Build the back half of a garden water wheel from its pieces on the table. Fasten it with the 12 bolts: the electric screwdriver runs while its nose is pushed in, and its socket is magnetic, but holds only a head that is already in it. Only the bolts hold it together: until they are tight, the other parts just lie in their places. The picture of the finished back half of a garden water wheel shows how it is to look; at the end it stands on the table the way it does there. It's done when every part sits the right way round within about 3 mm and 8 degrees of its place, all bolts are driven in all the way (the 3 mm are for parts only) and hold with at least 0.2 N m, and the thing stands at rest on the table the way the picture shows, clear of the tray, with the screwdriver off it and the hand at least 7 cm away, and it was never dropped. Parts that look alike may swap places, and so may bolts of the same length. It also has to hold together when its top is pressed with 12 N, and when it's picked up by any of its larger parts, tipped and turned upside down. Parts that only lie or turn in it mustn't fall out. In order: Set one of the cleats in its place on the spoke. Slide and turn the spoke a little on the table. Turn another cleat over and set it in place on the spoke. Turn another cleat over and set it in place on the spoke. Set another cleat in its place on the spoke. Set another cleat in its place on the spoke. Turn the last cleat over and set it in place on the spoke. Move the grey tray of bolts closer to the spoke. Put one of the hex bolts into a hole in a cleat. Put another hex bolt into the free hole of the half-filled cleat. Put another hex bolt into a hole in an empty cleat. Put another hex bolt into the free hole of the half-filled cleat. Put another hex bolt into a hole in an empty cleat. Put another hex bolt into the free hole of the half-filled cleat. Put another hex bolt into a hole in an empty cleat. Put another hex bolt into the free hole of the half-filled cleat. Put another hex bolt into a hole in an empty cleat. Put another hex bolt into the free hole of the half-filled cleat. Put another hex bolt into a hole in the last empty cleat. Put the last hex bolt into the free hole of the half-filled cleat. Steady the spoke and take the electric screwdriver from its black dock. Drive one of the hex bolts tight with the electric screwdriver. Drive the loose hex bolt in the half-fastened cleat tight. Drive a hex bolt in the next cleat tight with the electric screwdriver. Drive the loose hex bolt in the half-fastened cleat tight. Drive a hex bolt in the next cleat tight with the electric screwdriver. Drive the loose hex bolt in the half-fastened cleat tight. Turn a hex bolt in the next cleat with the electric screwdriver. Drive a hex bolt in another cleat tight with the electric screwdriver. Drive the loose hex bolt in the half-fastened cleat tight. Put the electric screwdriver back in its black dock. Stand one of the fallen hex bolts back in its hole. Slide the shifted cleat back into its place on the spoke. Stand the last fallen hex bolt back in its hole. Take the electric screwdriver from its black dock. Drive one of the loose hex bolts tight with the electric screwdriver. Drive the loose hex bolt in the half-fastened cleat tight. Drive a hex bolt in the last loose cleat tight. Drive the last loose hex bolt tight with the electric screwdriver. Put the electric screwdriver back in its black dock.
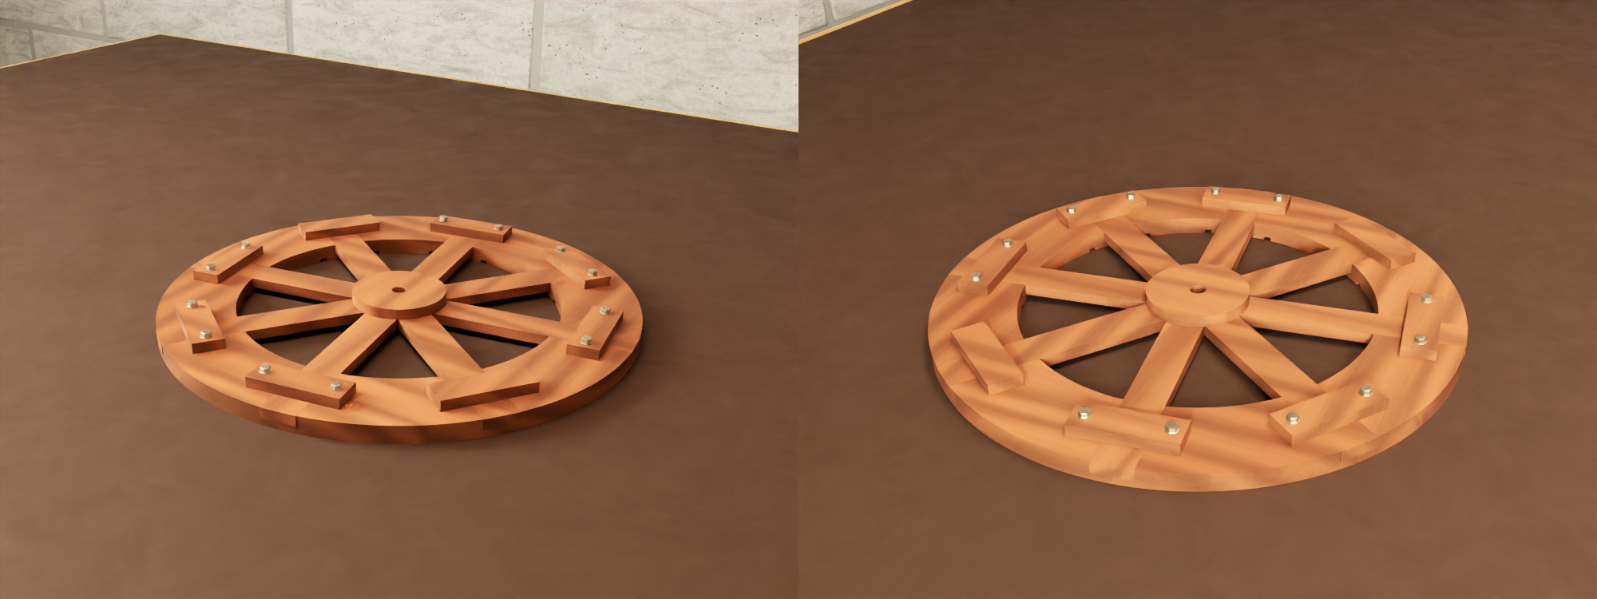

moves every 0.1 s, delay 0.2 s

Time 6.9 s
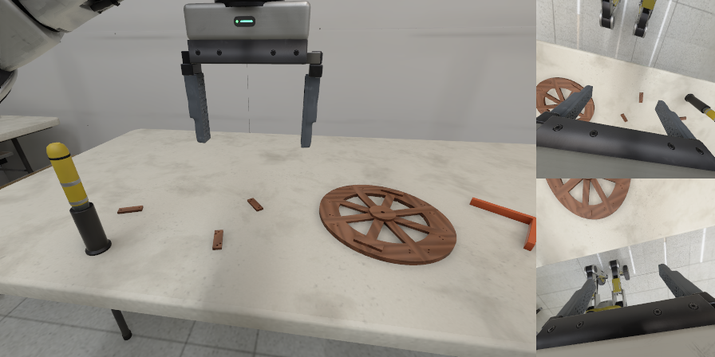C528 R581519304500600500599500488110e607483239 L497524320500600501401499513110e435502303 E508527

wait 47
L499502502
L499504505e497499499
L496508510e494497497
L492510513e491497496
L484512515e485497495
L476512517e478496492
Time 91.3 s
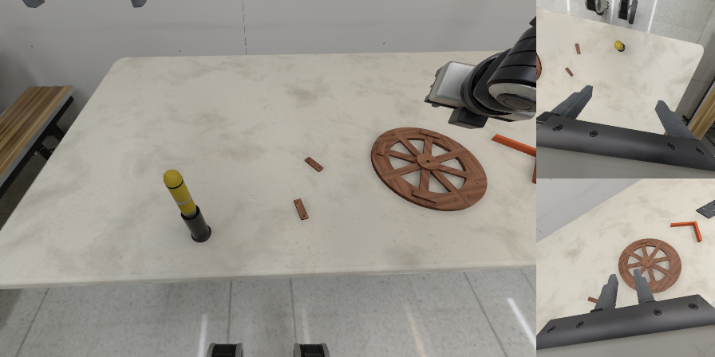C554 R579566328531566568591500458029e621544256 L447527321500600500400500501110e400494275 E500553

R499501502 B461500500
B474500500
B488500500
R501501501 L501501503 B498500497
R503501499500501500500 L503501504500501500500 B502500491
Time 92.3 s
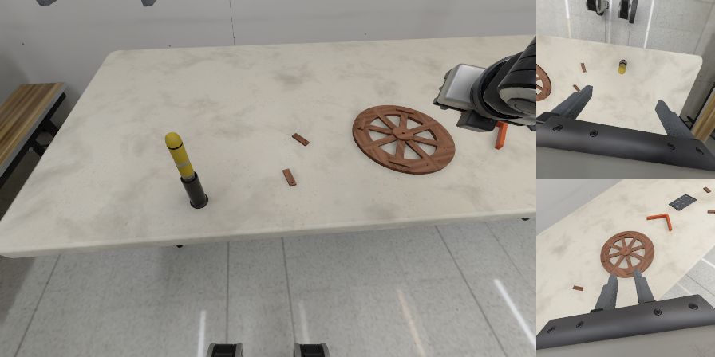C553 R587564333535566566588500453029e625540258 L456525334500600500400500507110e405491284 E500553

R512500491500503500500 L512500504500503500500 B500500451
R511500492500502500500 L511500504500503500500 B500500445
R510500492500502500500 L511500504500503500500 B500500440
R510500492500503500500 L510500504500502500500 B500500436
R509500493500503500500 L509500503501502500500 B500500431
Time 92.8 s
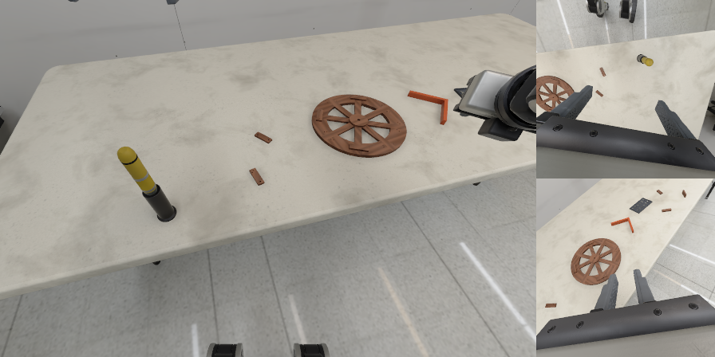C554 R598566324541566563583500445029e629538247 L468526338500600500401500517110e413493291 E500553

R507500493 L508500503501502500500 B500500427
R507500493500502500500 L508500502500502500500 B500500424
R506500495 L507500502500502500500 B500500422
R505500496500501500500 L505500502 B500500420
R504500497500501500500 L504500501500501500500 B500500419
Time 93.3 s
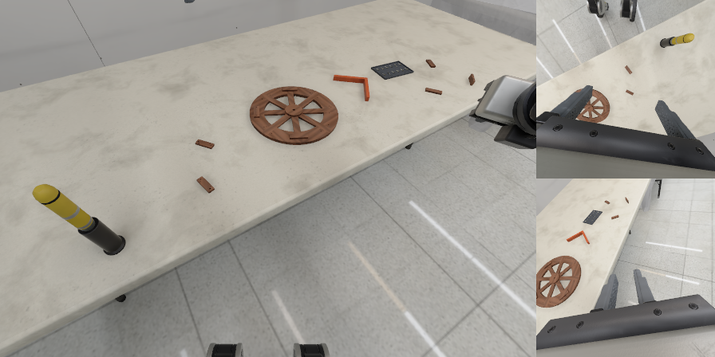C553 R606565319545566560579501439029e632534240 L477526342500600500403500524110e419491297 E500553

R503500497 L503500501 B500500418
R502500498500501500500 L502500501 B500500417
R501500499 L501500500 B500500418
R500500500 B500500420
R499500501 L498500499 B500500422
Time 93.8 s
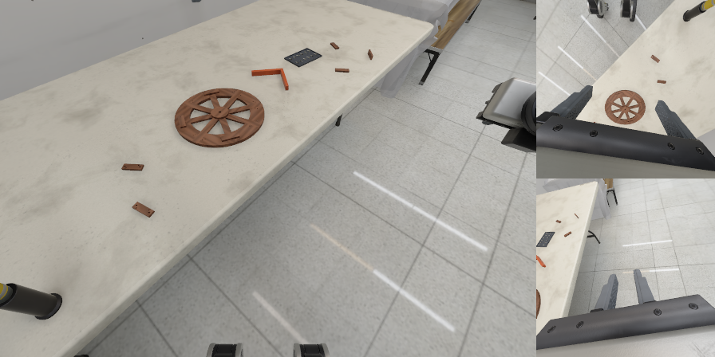C553 R606566317546566559578501438029e631535238 L477527342500600500403500525110e420493298 E500553

R497500502 L497500499 B500500424
R497500503499499500500 L496500499500499500500 B500500426
R496500504 L495500499 B500500430
R495500505500498500500e499500507 L494500498500499500500 B500500435
R493500506 L493500497501498500500e493497495 B500500440
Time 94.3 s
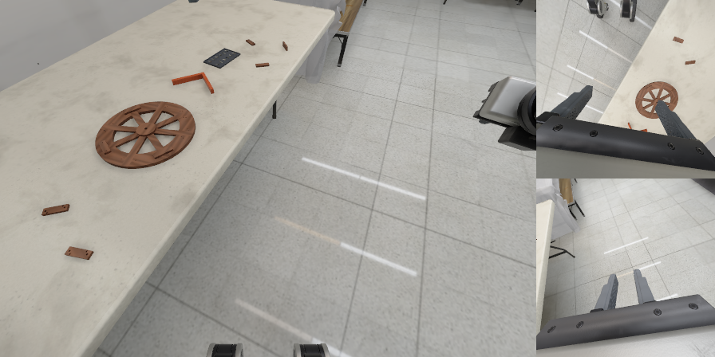C553 R603566319542567562583500444029e634536238 L472527334500600500402500517110e420493289 E500553

R493499506500498500500e497504508 L492499497500498500500 B500500444
R492500506500498500500 L491499497500498500500 B500500450
R491501507500498500500 L491501497500497500500 B500500456
R489499509500497500500 L489500497500497500500 B500500462
R489500508500497499500 L488500496500497500500 B500500469
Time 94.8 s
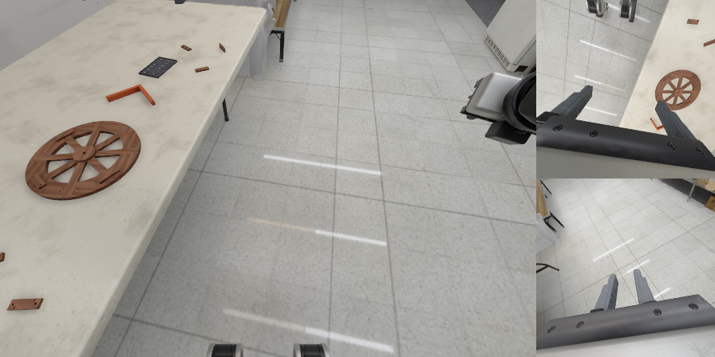C552 R593565326539567563585501447029e627537247 L462526337500600500401500514110e410492289 E500553

R489500508500497499500 L488500495500497500500 B500500476
R488500509500497500500 L488500495500497500500 B500500483
R487500509500497500500 L488500495500497500500 B500500490
R487500509500497500500 L488500495500497500500
R488500508500497500500 L488500495500497500500
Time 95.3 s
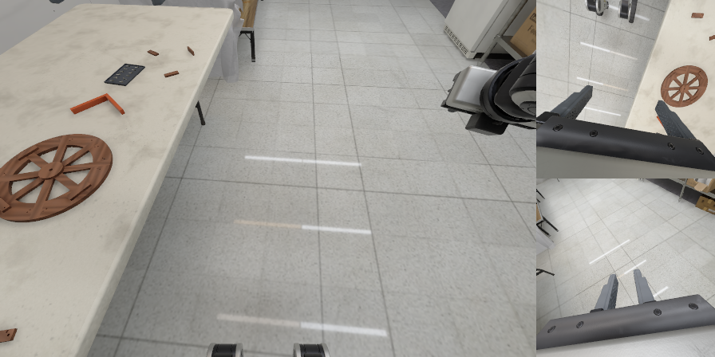C553 R583565337533567567590500455029e625539260 L452525334500600500400500504110e404492286 E500553

R491500506 L491500496
R496500503 L496500498
R499500501 L499500499
R499500501500499500500 L499500499500499500500
hold
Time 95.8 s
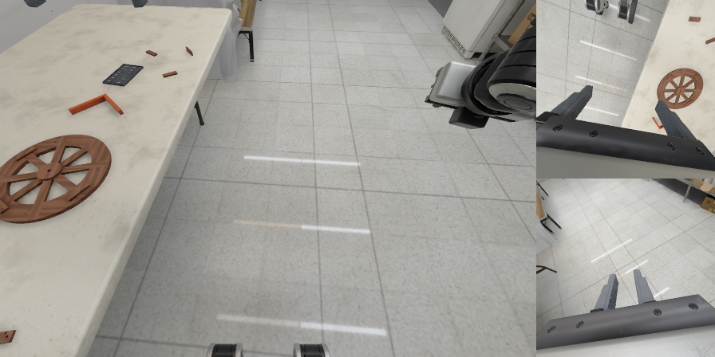C553 R580565340532567568591500458029e622541265 L449525333500600500400500501110e401493283 E500553

hold
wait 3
B505500500
B513500500
B522500501
R499501502 L499501502 B531500501
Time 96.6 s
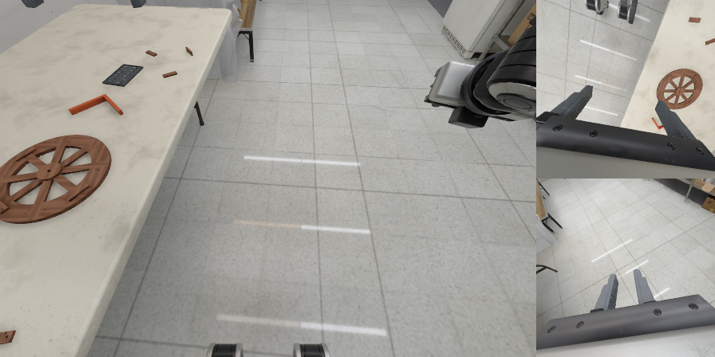C553 R579564341531566568591500459029e622541267 L448525333500600501400500500110e401493286 E500553

B540500501
B547500502
R500501502 L500501501 B553500502
B559500502
B563500502
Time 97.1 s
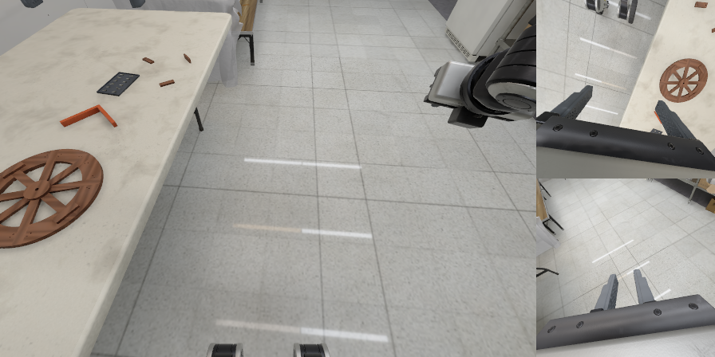C553 R580561343531566568591500459029e623538271 L449522334500600500400500500110e401490288 E500553

B566500502
R499500501 B567500502
L499500500 B568500502
B567500502
B565501502
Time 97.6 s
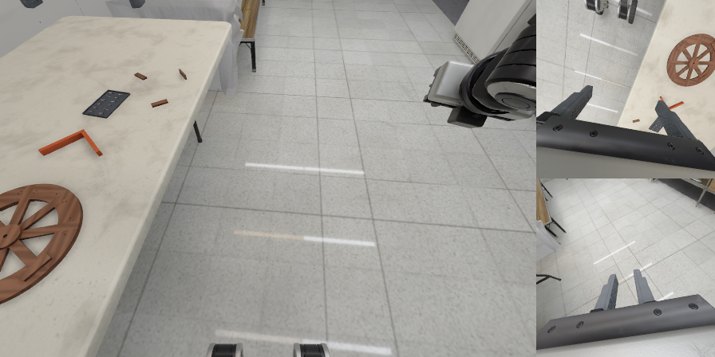C553 R580566352531567568591500459029e623543281 L449526343500600500400500500110e401494297 E500553

B562501502
B558500502
R501500499 B553500502
L502499499 B546500501
L501499499 B538500501
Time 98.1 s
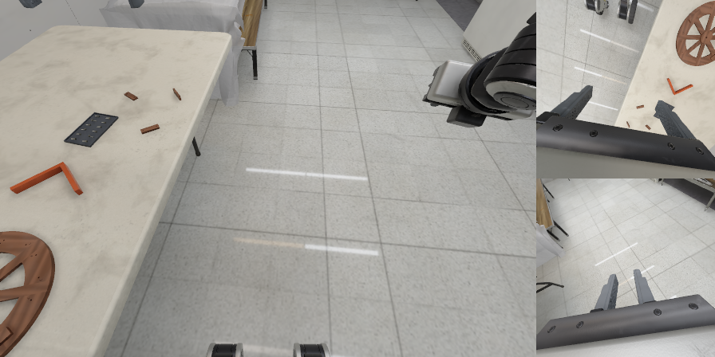C553 R576570349531567568591500458029e619547274 L445531342500600500400500500110e397499292 E500553

B530500501
B522500501
L500500499 B513500500
R501499499 B505500501
R500499499 B501500505
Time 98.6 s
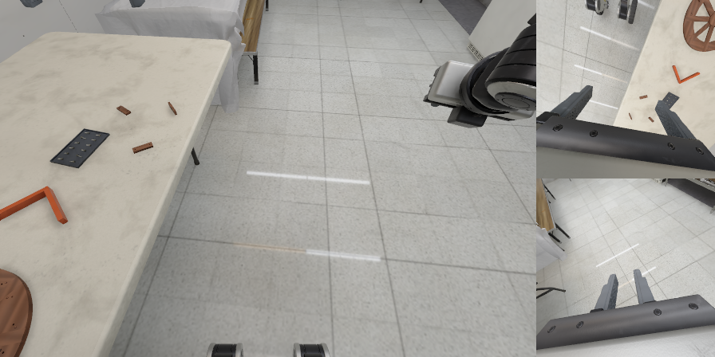C553 R579565342530567568591500460029e623541267 L448525333500600500400500499110e401493283 E500553

R496500502500499500500 L496499497500499500500 B502500511
R491500506500498500500 L492500497500498500500 B505500519
R488500508500497500500 L489501496500497500500 B508500526
R486500508500497500500 L488501494500497500500 B510500533
R487500508500497500500 L488500494500497500500 B511500539
